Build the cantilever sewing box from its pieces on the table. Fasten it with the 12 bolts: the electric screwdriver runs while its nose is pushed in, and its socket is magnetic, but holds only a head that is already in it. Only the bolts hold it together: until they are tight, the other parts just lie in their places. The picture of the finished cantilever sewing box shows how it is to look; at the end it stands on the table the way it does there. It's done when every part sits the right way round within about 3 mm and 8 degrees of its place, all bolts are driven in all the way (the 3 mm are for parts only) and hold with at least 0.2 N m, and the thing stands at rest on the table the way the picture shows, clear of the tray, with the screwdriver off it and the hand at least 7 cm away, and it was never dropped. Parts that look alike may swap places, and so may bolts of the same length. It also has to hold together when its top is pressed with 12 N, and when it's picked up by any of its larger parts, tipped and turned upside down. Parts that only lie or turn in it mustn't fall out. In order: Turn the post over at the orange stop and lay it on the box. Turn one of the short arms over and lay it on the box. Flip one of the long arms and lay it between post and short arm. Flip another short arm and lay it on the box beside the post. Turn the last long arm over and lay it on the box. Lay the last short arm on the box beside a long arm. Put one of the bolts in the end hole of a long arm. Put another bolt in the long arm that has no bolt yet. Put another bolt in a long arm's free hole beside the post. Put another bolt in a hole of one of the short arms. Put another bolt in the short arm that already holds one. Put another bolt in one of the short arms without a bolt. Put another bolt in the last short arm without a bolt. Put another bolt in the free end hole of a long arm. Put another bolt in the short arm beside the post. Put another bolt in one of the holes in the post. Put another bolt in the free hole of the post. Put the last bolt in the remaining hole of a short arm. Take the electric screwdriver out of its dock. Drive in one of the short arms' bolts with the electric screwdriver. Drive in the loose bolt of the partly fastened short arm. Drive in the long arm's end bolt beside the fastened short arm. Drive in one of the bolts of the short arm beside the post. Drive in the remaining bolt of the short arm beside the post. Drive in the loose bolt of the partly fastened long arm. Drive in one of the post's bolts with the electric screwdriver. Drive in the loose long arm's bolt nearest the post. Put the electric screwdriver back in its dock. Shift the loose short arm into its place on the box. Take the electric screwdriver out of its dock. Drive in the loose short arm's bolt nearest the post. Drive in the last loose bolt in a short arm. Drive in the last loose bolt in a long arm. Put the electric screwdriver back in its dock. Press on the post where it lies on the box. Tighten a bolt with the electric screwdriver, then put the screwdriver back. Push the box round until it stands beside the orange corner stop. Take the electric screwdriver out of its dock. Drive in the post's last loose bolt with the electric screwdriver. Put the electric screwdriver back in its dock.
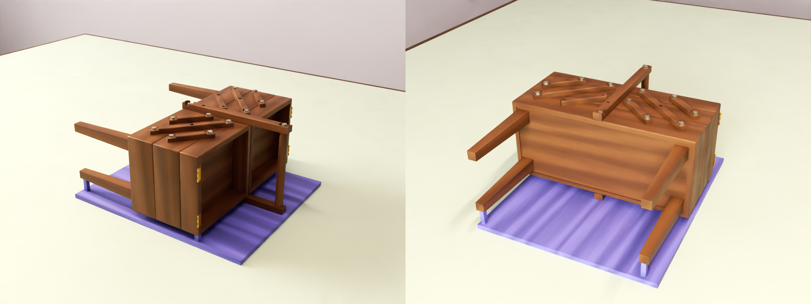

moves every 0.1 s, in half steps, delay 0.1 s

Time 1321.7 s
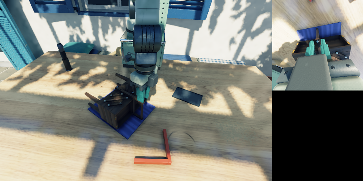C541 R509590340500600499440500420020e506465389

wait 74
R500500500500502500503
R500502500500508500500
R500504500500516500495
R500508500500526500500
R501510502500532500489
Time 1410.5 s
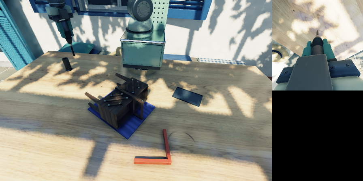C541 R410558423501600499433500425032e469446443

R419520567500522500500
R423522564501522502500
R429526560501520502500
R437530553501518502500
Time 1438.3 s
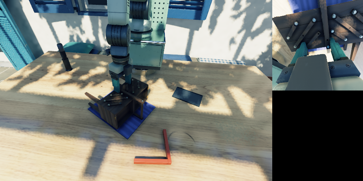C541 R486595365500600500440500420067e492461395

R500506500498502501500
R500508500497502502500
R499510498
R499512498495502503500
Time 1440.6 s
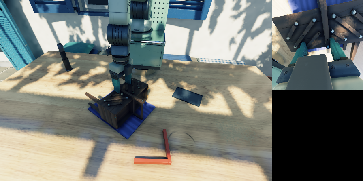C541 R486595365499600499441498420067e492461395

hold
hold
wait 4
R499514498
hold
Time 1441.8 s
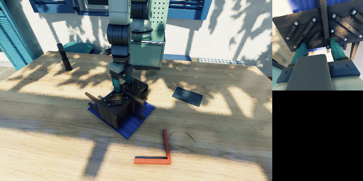C541 R486595365499600498441498420067e493461396

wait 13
R498514497493502504500
R498514497492502506500
R498516497490502507500
R498516497490502509500
hold
R497516495487502509500
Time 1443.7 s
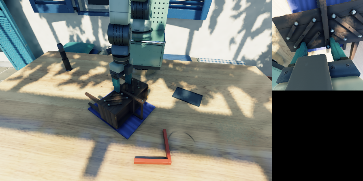C541 R486595365498600498441497420067e493461396

R497518495487502509500
R497518495485502510500
hold
R497520495487502509500
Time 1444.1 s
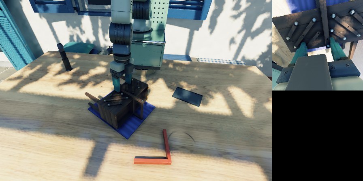C541 R486595365496600495441494420067e495460396

hold
hold
hold
hold
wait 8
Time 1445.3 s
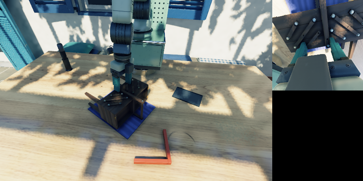C541 R486595365495600494441492420067e496460396

hold
hold
hold
hold
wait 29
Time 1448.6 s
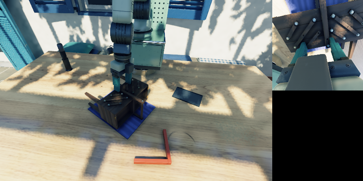C541 R486595365495600494441492420067e496460396

hold
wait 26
R497520495493502504500
R498518497497502502500
R498516497500502500500
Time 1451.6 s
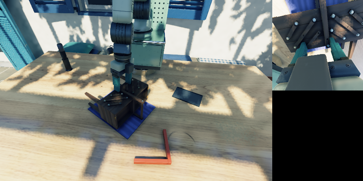C541 R486595365495600494441492420067e496459396

R499514498503502498500
R499512498505502497500
R500510500505502497500
R500506500504502495500
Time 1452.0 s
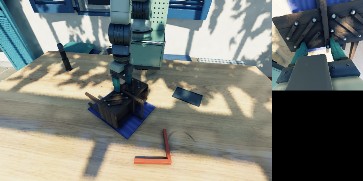C541 R486595365498600498441497419067e494460396

R500504500504502495500
R498502501
R498500501502504499514
R498500501500504500506
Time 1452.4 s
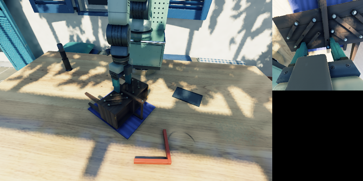C541 R486595365500600500441500419067e492461395

R500500500500502500500
hold
hold
hold
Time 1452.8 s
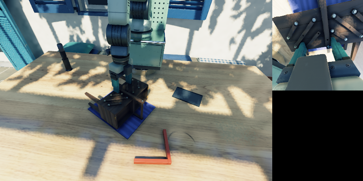C541 R486595365500600500440500420073e492461395

R500498500
R500494500
R500490500
R500482500
R500478500500498500503
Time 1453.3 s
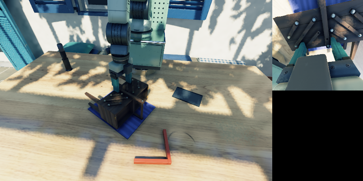C541 R486594365500600500440500420073e492460396

R496480498500490500500
R495484496500478500495
R491490494500466500500
R488496493500456500488
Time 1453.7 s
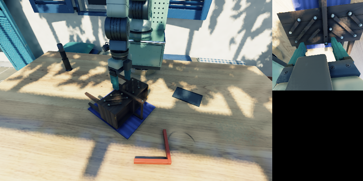C541 R486590364500600500449500414076e491458399

R487500495500452500500
R487502492500448500497
R487502492500448500500e481506501
R486500493500448500496
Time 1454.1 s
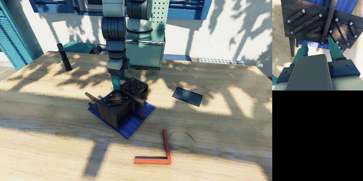C541 R483590363500600500481500402061e487458400

R486500493500450500500
R488500493500456500500
R491500494500468500500
R495500496500480500500
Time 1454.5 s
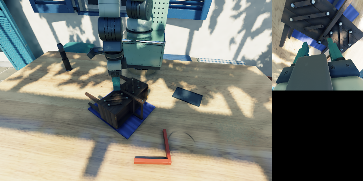C541 R481590362500600500515500401057e482459400

R496500498500490500500
R500500500500496500503
R500500500500500500500
hold
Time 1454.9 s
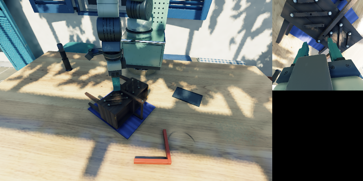C541 R480590361500600500521500402060e481460401

R500500500500500500496
R500500500500500500500
hold
hold
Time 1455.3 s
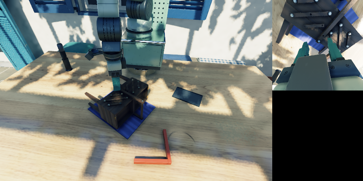C541 R480590361500600500521500402056e481460401

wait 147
R501504502
R501508502
R501514502
R500516500
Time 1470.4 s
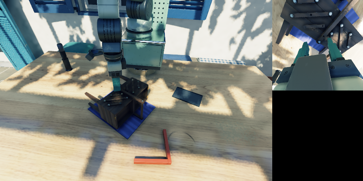C541 R480591361500600500521500402056e481460400

R500516500
R500510500
R502508499
R502508499
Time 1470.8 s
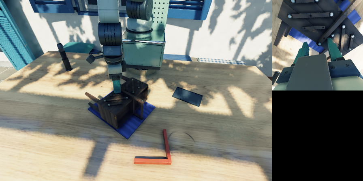C541 R480594361500600500521500402056e481462398

R500506500
R500504500
hold
R503502501
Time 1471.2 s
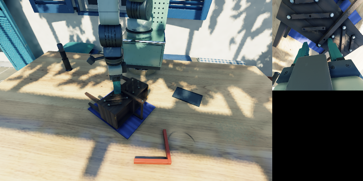C541 R480595361500600500521500402056e481463397

R504500499
R504500499
R503500498
R503500498
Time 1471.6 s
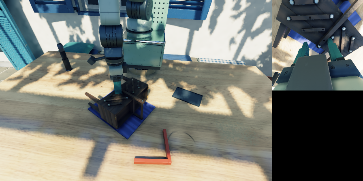C541 R481595361500600500521500402056e481463397

hold
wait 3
R502500499499500498500
hold
hold
